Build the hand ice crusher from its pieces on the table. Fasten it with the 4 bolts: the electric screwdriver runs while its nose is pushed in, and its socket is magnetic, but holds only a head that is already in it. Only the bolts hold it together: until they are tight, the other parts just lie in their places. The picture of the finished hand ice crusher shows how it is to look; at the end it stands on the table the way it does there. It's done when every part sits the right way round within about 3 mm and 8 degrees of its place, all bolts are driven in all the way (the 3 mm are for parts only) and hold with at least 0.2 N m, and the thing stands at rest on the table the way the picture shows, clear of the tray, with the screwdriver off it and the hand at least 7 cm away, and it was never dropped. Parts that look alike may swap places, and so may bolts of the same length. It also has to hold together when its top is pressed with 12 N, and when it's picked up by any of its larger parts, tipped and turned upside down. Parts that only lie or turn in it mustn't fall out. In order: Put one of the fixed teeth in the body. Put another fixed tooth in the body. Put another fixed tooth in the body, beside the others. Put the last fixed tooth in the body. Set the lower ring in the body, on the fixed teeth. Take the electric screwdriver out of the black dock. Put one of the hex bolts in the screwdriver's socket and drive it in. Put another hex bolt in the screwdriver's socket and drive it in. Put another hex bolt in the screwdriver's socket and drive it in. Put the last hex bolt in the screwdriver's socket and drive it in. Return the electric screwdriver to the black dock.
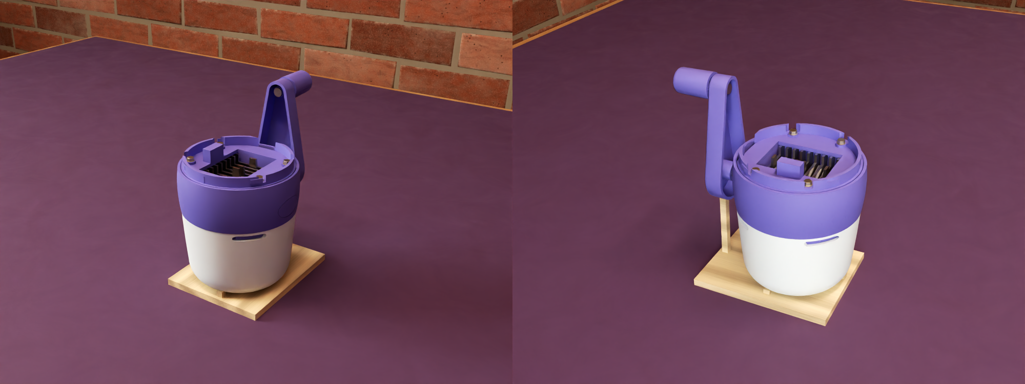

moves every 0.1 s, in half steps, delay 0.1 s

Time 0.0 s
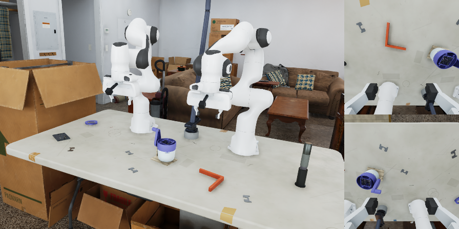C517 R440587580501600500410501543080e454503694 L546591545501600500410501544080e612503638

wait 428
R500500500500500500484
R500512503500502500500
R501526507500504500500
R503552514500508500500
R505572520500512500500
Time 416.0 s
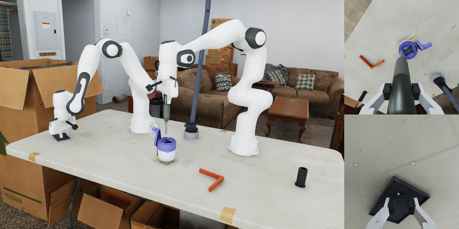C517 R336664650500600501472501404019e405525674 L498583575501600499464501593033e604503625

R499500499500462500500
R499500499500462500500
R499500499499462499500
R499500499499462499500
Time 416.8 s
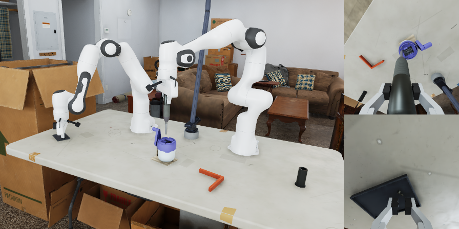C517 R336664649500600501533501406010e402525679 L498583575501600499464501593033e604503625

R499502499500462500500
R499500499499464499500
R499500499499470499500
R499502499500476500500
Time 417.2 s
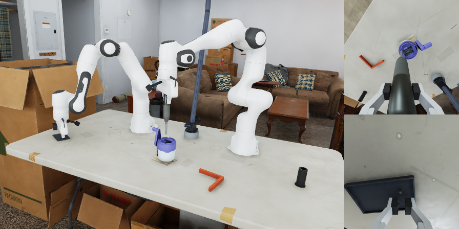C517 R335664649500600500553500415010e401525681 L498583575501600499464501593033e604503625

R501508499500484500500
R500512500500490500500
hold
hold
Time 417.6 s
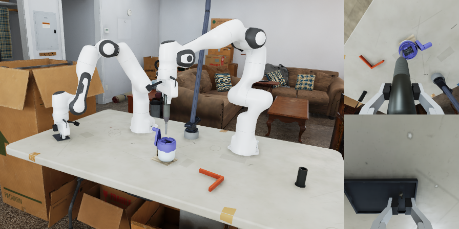C517 R336666649500600501561501421010e400527681 L498583575501600499464501593033e604503625

R499498499
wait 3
R500502500
R500504500
R500504500500500500490
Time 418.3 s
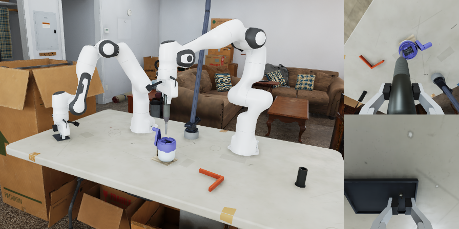C517 R336666649500600501560501420010e400527681 L498583575501600499464501593033e604503625

R500502500
hold
hold
hold
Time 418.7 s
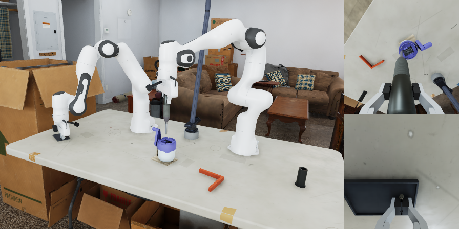C517 R336666649500600501560501420001e399527681 L498583575501600499464501593033e604503625

hold
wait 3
Re493502518
hold
hold
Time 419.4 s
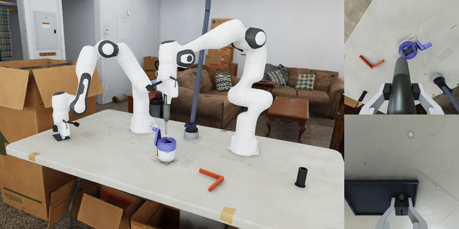C517 R335666649500600501560501420001e398527683 L498583575501600499464501593033e604503625

R501500499 L500498500
hold
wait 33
R500496500
R500482500
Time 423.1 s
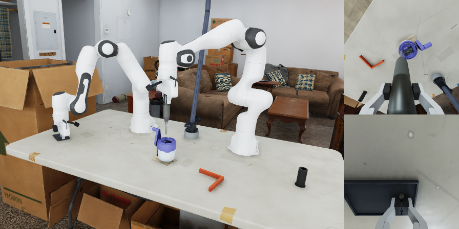C517 R336666649500600501560501420001e399527683 L498583575501600499464501593033e604503625

R500462500497502497500
R500434500494508491500
R504416499493514484500
R514404492493518479500
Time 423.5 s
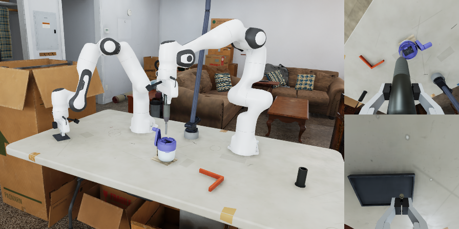C517 R336654648505600497556495417001e405520688 L499583575501600499464501593033e604503625

R531408483492520472500
R557428469492522469500
R577454458492522469500
R592478451493520470500
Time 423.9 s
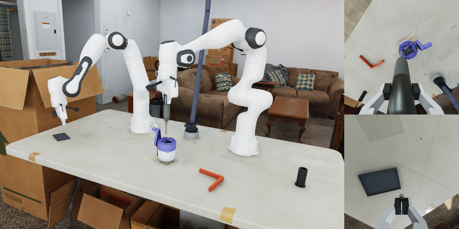C517 R344640644521597490542482411001e415513691 L498583575501600499464501593033e604503625

R595488451495518472500
R598494449496516473500
R597494450497516475500
R598496451497516475500
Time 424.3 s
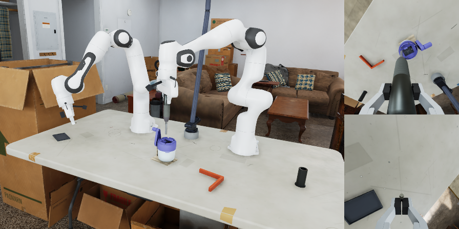C517 R364637634537591483525472407001e421510689 L498583575501600499464501593033e604503625

R598496451497516472500
R597496450497516472500
R595494451499516473500
R598494451499514473500
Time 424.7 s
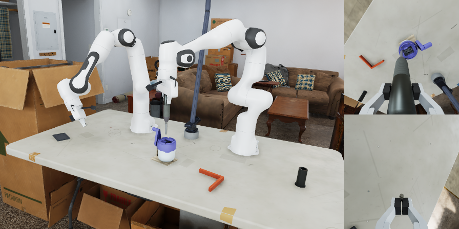C517 R383636623551583476508468406001e425509687 L498583575501600499464501593033e604503625

R598496451500514472500
R598494449500514472500
R597494450502514470500
R597494450502512470500
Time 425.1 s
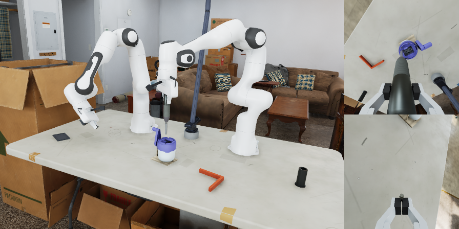C517 R403635613563572470492468405001e427509684 L498583575501600499464501593033e604503625

R595494451502512470500
R597494453502512470500
R598494451502512470500
R597494450503510472500
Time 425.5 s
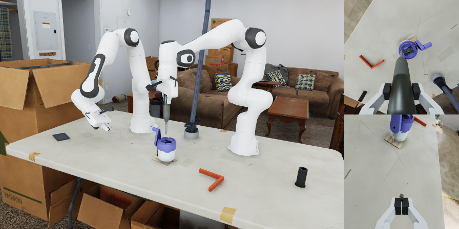C517 R423634603574558466477473406001e427510680 L498583575501600499464501593033e604503625

R595494451505510470500 L497496500
R595494451505508470500 L484492501500504500500
R595494451505508470500 L469486503500510500500
R595494451505508470500e471524470 L450478504500516500500
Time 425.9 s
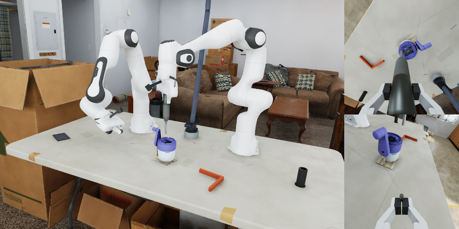C517 R443632593582543462467482407001e424513675 L496582575501600499466501594033e602504623

R595494451505508470500 L436470504500520500500
R592494451505506470500 L425466506501522501500
R588492453505506470500 L422464506501522501500
R574482461504504476500 L429468505501520501500
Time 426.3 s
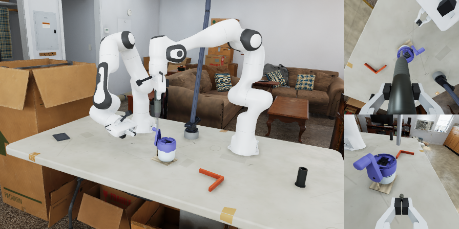C517 R462631582587527460460494409001e418519668 L483576576501600499480501598033e593506614

R555472471504504482500 L443474502500518503500
R530468485502502490500 L460482502500512503500
R513472496 L473488504499508501500
R501482499 L486492503500504500500
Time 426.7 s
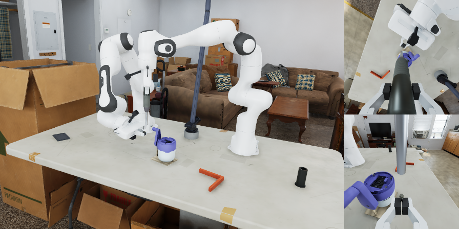C517 R472626577589518458457500410001e420518667 L472571577500600499492501600033e587510609

hold
hold
hold
hold
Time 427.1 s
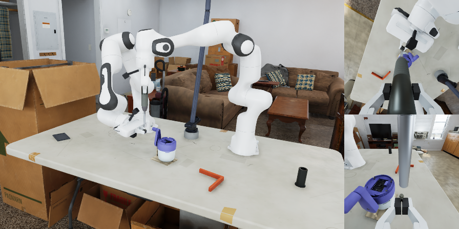C517 R472624577589518458458500409001e421518667 L471571577500600499493501600033e586510608

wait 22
R500498500 L500498500500496500500
R499488499 L500498500500482500500
R496480499 L500498500500470500500
R494478500 L500498500500464500500
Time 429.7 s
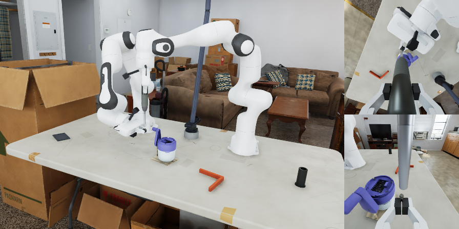C517 R471622577589518458458500409001e422517668 L471571577500600499478501597033e586510608

R494480500 L500498500500464500500
R499482499 L500498500500464500500
R500484500 L500498500500468500500
L500498500500482500500
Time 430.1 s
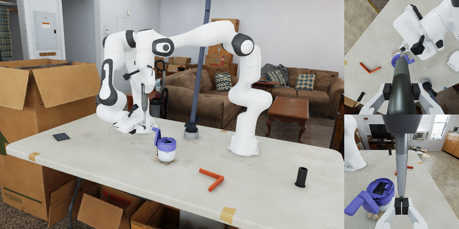C517 R471618577589518458457500410001e426514671 L471571577500600499454501589033e586510609

hold
hold
hold
Re510498496
hold
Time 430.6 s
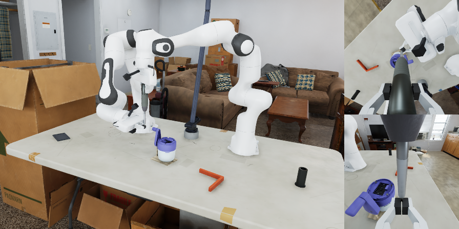C517 R471618577589518458458500409001e426514671 L471571577500600499454501589033e586510609

hold
L503496500500500503500
L506496500
hold
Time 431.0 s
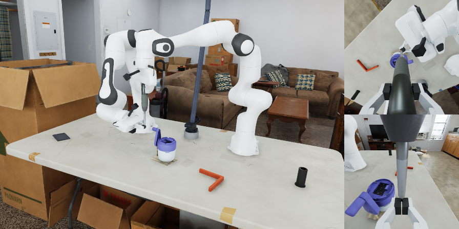C517 R471618577589518458458500409001e427514671 L471571577499600499454500589033e587509609

hold
hold
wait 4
R500498500
R500494500
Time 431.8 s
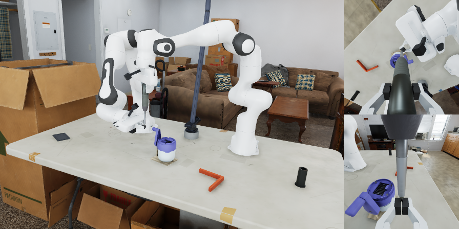C517 R471618577589518458458500409001e427514671 L471571577499600499454500589033e587509609

R500492500
R500490500
R500492500
L500500500
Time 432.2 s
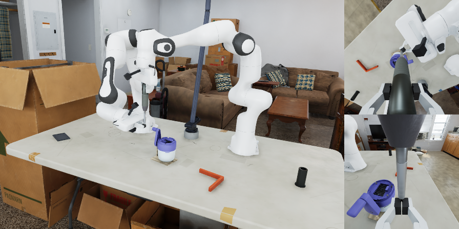C517 R471616577589518458457500409001e429513672 L471570577499600500454500589033e587509610

L500502500500504500500
L500502500500514500500
L500502500500520500500
L500502500500520500500
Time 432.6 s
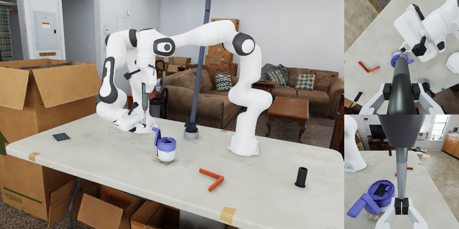C517 R471616577589518458457500410001e429513672 L471570577499600500462500592033e587509609

L500502500500516500500
hold
hold
hold
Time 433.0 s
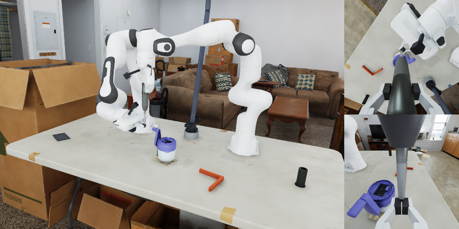C517 R471616577589518458458500409001e429513672 L471570577499600500469500595033e587509609

hold
Re520496495
hold
hold
R499498499 L500502500
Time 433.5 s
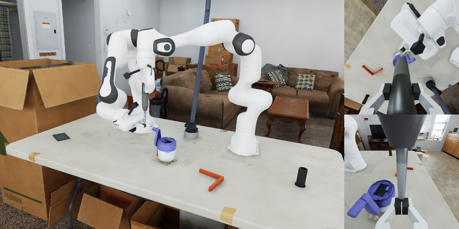C517 R471616577589518458458500409001e431512671 L471570577499600500468500595033e587509609

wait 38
R500498500501500499515
hold
hold
hold
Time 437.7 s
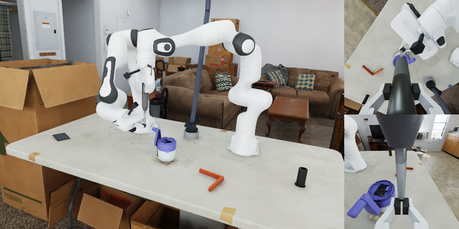C517 R471616577589518458458501409016e431512671 L471571577499600500468500595033e587509609

hold
hold
L507494496
L520490492
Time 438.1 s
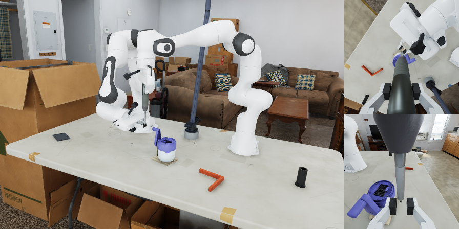C517 R471616577589518458458501409016e431512671 L472571577499600500468500595033e588509609

L537488495
L555492508
L570498523
L580504533
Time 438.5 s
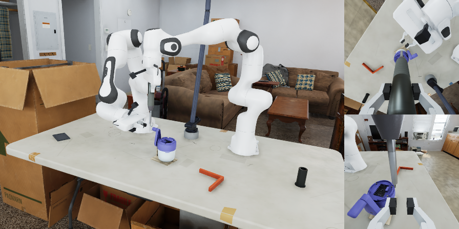C517 R471616577589518458458501409016e431512671 L483570578498600500469499595033e596505617

R504500507500500503489 L583510539
R513500521501496507500 L583514542
R526496541503494511500 L580520545
R540494561506490514500 L576526546500500497500e562502557
